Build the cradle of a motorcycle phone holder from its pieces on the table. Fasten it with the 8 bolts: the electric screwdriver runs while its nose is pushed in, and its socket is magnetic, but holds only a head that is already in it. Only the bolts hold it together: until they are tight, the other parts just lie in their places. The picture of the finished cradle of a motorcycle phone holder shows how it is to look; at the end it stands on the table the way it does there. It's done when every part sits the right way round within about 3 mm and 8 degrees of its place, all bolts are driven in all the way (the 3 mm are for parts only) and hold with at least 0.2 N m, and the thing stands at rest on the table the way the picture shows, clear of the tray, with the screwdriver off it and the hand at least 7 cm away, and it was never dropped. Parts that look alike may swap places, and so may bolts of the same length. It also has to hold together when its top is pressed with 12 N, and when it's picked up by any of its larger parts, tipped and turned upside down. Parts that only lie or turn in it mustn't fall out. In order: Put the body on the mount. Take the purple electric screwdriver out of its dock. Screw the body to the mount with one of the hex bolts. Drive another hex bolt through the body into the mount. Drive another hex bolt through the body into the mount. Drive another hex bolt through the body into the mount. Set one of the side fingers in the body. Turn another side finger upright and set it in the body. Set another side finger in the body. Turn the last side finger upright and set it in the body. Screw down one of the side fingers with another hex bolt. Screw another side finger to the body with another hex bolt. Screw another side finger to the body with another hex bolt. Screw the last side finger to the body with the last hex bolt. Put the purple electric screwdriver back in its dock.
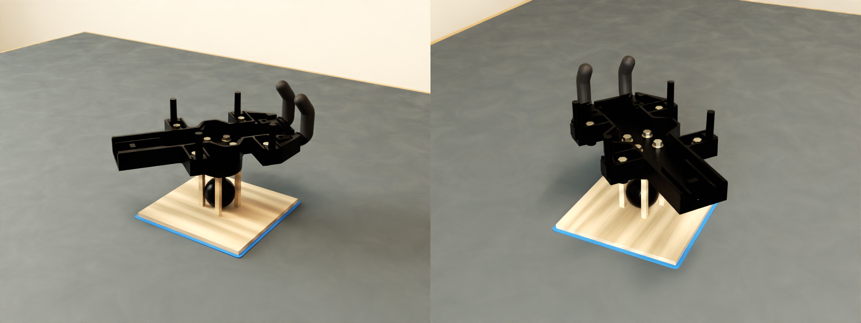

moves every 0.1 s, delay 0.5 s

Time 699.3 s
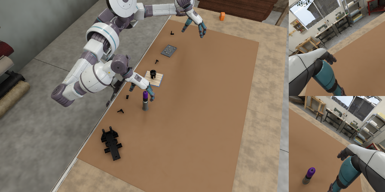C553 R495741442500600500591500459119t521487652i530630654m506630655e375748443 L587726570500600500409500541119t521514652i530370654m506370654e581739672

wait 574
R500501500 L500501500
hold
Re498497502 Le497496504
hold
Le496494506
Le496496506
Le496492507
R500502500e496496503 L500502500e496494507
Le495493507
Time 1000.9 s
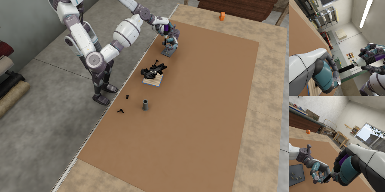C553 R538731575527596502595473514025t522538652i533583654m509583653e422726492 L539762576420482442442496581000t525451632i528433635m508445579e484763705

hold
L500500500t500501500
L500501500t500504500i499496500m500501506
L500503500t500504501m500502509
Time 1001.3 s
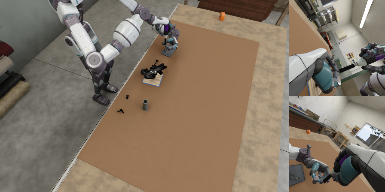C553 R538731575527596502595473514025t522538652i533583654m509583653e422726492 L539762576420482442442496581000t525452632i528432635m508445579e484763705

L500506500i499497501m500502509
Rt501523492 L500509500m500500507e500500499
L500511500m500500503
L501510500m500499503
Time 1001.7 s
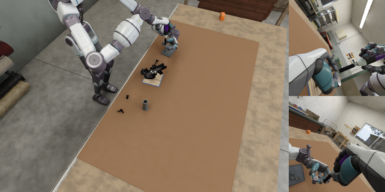C553 R538731575527596502595473514025t522538652i533583654m509583653e422726492 L539762576420482442442496581000t525454632i528429635m508445579e484764705

L500506500
Rt502523492 Lm500499502
hold
hold
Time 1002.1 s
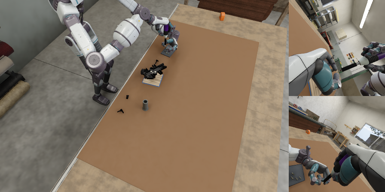C553 R538731575527596502595473514025t521538652i533583654m509583653e422726492 L539765576420482442442496581001t525458633i527425636m508447590e484764704

hold
hold
hold
hold
hold
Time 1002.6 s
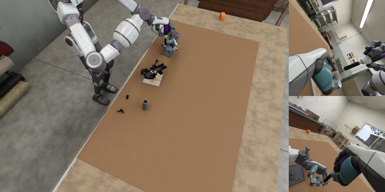C553 R538731575527596502595473514025t521538652i533583654m509583653e422726492 L539768576420482442442496581002t525458633i526425636m509446592e484764703

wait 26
Ri499490497
hold
hold
hold
hold
hold
hold
hold
hold
hold
hold
hold
hold
hold
hold
hold
hold
hold
hold
hold
L500501500t500502500i500499500
R499497499 L500505500t500505500i500496500
R498496497500501501500 L500509501i499496500
R495497490500501502500 L501513506501500499500
R492501483501501503500 L503516512501500497500
R488507473501501504500e479494484 L507517523503501494500
R484512465501502505500 L509516532504503492500
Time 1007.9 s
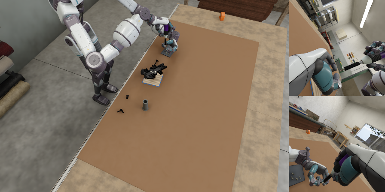C553 R538731575527596502595473514025t521538652i533583654m509583653e422726492 L539768576420482442442496581003t525459633i526424636m508446593e484764703

R482514459501502505500 L513511542505503490500e510484522
R480515458501502505500 L514507547505504489500
R480516456501501505500 L516504550506504488500
R480517456501501505500 L516506550506504488500
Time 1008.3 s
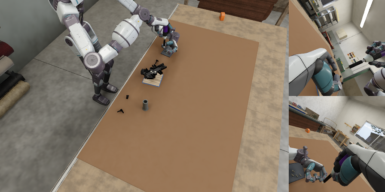C553 R535731570524597503596476513025t521538652i533583654m509583653e420725490 L540774579420485442442497581009t525463633i526421636m508446593e483765703

R483518462500501505500 L516506550506504488500e511479523
R487520471500501504500 L515505549506505488500
R492523483e482500495 L516503550507505488500
R495526491500501501500 L516504550507504488500
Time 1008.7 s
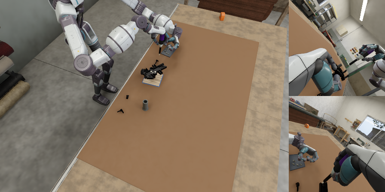C553 R528737554518598503598482510025t521538652i533583654m509583653e407723483 L545779597416500445445499584009t525463633i526421636m508446593e486760711

R497525497 L515503550507503486500
R499522499 L513504550508503483500
R500517500 L513503550510503480500e501475532
R500511501 L513503549511502479500
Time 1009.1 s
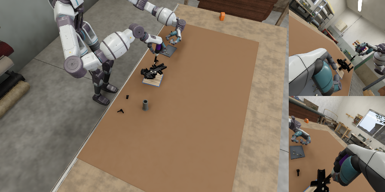C553 R521746539512599504599488509025t521538652i533583654m509583653e394721477 L551782617415519450449501586009t525463633i526421636m508446593e490752721

R500505501 L513503548512501477500
L512504547512501476500
L513503547512501476500e489474537
L513505549511501476500
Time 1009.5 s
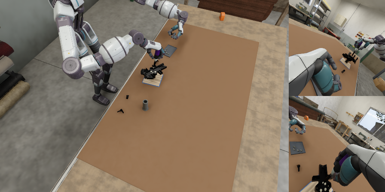C553 R520756538511599504599489508025t521538652i533583654m509583653e389724477 L557784638420542457453501588009t525463633i526421636m508446593e491744731

L512505549511501476500
L511505549512501476500
L510506545512501476500
L508510540511501476500e480473532
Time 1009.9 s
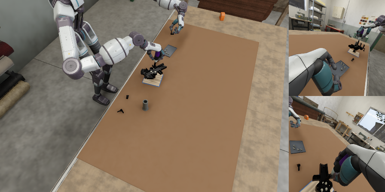C553 R520758538511599504599488508025t521538652i533583654m509583653e389726478 L564787659439572468455501589009t525463633i526421636m508446593e488734745

L505513529510500478500
L503513520509500481500
L500513510507500486500
L499510504504500491500
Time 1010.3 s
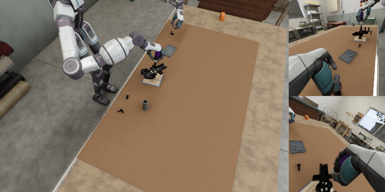C553 R520758538511599504599488508025t521538652i533583654m509583653e389726478 L570790679467593483457501590009t525463633i526421636m508446593e482724760

L499506500502500495500
hold
hold
hold
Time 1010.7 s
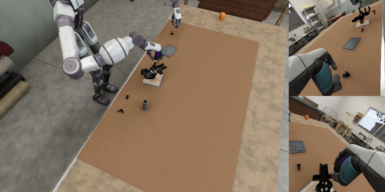C553 R520758538511599504599488508025t521538652i533583654m509583653e389726478 L573796691495600497457501591009t525463633i526421636m508446593e474715771

hold
hold
hold
hold
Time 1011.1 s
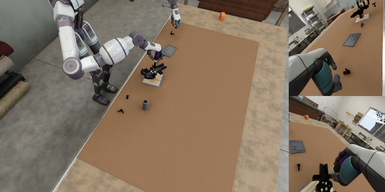C553 R520758538511599504599488508025t521538652i533583654m509583653e389726478 L573798692501600500457501590009t525463633i526421636m508446593e473713773

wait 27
R499500500
R499502500
R499504500
R499504501
R499504501
R500503500
R500502500
R500501500
R501501500
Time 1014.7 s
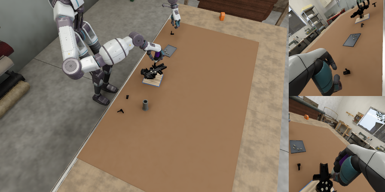C553 R520759538511599504599489508025t521538652i533583654m509583653e388726478 L573798692501600499457501590009t525463633i526421636m508446593e473713773

R501501499
R500501500
R497500501499500498500
R495499502498500496500
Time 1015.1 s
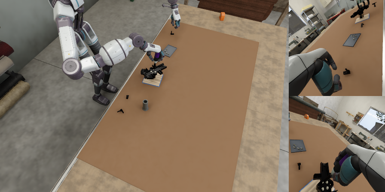C553 R520761538511599504599488508025t521538652i533583654m509583653e388727478 L573798692501600499457501590009t525463633i526421636m508446593e473713773

R493499503497500495500
R493500504497500495500
R493500504498500495500
R493501504498500495500
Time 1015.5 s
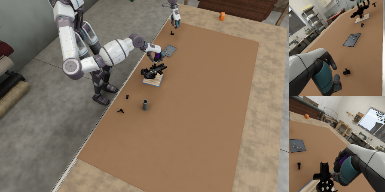C553 R520762538511599504599488508025t521538652i533583654m509583653e388727479 L573798692501600499457501590009t525463633i526421636m508446593e473713773

R493501503497500495500
R495501503
R498502501
R500502500
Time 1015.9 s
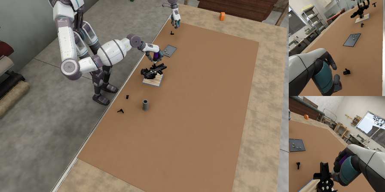C553 R518762539516599501598484508025t522538652i533583654m509583653e384728478 L573798692501600499457501590009t525463633i526421636m508446593e473713773

R500503500
hold
hold
hold
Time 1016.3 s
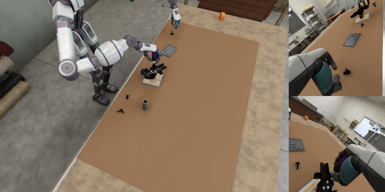C553 R516763540524597497597477509025t522538652i533583654m509583653e380730479 L573798692501600499457501590009t525463633i526421636m508446593e473713773

hold
hold
hold
hold
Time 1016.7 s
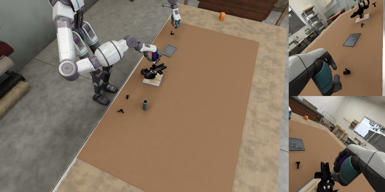C553 R516764540523597497597477509025t522538652i533583654m509583653e380731479 L573798692501600499457501590009t525463633i526421636m508446593e473713773

R500502500
R500506500m499488496
R499508500
R499509500
hold
R499505499
R500505499
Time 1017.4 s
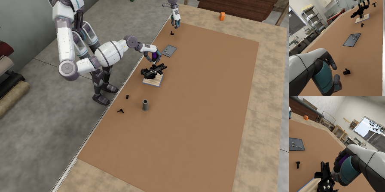C553 R516765540524597497597477509025t521538652i533583654m509583653e380731479 L573798692501600499457501590009t525463633i526421636m508446593e473713773

R501505499
R501506500
R500505501
hold
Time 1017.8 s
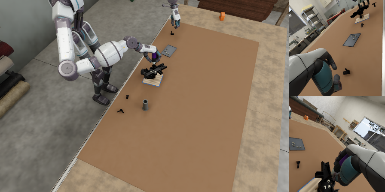C553 R516766540524597497597476509025t521538652i533583654m508584653e380732479 L573798692501600499457501590009t525463633i526421636m508446593e473713773

R500505499
R500506499
hold
hold
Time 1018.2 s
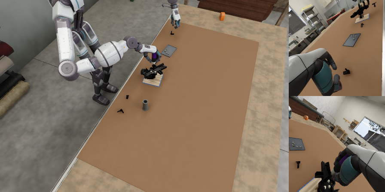C553 R516766540524597497597476509025t521538652i533583654m508583653e380732479 L573798692501600499457501590009t525463633i526421636m508446593e473713773

hold
Re495526514
hold
hold
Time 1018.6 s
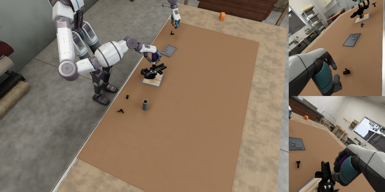C553 R516766540524597497597477509025t521538652i533583654m508583653e380732479 L573798692501600499457501590009t525463633i526421636m508446593e473713773

hold
hold
hold
hold
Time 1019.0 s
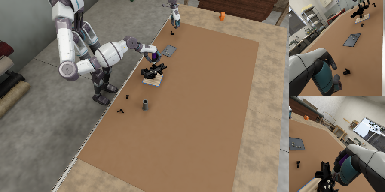C553 R516766540524597498597477509025t521538652i533583654m508584653e379735481 L573798692501600499457501590009t525463633i526421636m508446593e473713773

R500505500
hold
hold
hold
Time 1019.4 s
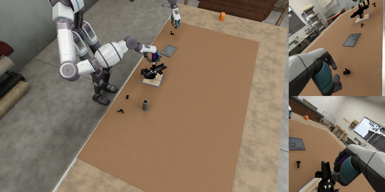C553 R516766540524597497597476509025t521538652i533583654m508584654e379738483 L573798692501600499457501590009t525463633i526421636m508446593e473713773

hold
R500505500
hold
hold
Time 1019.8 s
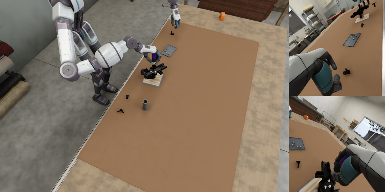C553 R516766540524597497597476509025t521538652i533583654m508584654e379738483 L573798692501600499457501590009t525463633i526421636m508446593e473713773

R500505499
hold
hold
R500505500
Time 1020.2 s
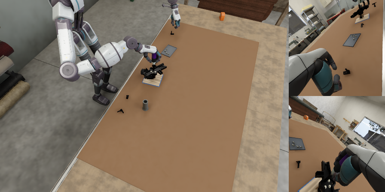C553 R516767540524597497597477509025t521538652i533583654m508584654e379738483 L573798692501600499457501590009t525463633i526421636m508446593e473713773

hold
hold
hold
R500505499m500486495
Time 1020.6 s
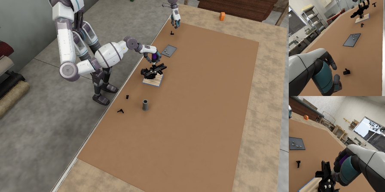C553 R516767540524597497597477509025t521538652i533583654m508584654e379738483 L573798692501600499457501590009t525463633i526421636m508446593e473713773

hold
Rm500487495
hold
Rt504523492
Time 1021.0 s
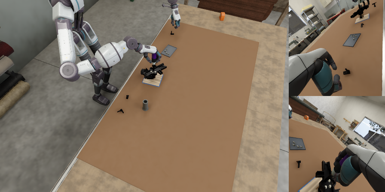C553 R516767541524597498597477510025t517538652i533581653m509584654e379738483 L573798692501600499457501590009t525463633i526421636m508446593e473713773

R500506499
hold
hold
hold
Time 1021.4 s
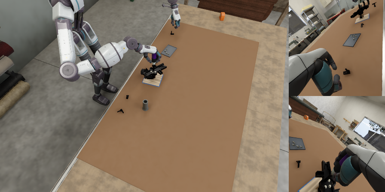C553 R516767540524597497597476509025t520538652i533582653m509584654e379738483 L573798692501600499457501590009t525463633i526421636m508446593e473713773

R500505500
hold
hold
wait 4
Rt504523493
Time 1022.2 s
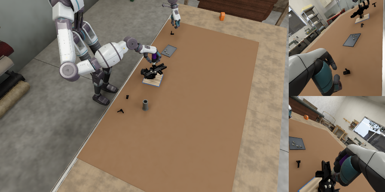C553 R516767540524597497597477509025t521538652i533583653m509584654e379738483 L573798692501600499457501590009t525463633i526421636m508446593e473713773

hold
hold
Rt504523492
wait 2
R500502500
R500499500
R500495500
R500493500
R500488500
R500484500t504523492
R499486501
R499492501
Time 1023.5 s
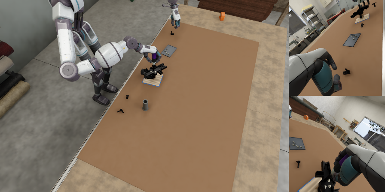C553 R516767540524597497597477509025t521538652i533583653m509584654e379738483 L573798692501600499457501590009t525463633i526421636m508446593e473713773

hold
hold
hold
hold
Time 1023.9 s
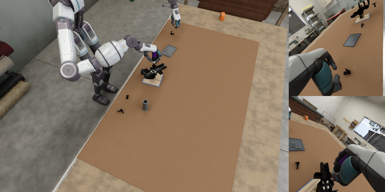C553 R516762540524597497597477509025t522538652i533583654m509584654e380737482 L573797692501600499457501590009t525463633i526421636m508446593e473713773

hold
hold
hold
hold
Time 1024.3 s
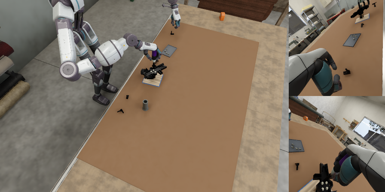C553 R516761540523597497597477509025t522538652i533583654m509583654e380736482 L573798692501600499457501590009t525463633i526421636m508446593e473713773

hold
Rt502523492
hold
hold
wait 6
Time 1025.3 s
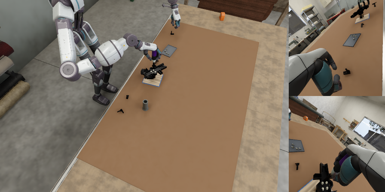C553 R516761540523597497597477509025t522538652i533583654m509583654e380736482 L573798692501600499457501590009t525463633i526421636m508446593e473713773

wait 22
Rt502522492
hold
hold
hold
hold
hold
hold
hold
hold
hold
hold
hold
hold
hold
hold
Rt501522493
hold
hold
hold
hold
Rt502523492
Rm500487494
hold
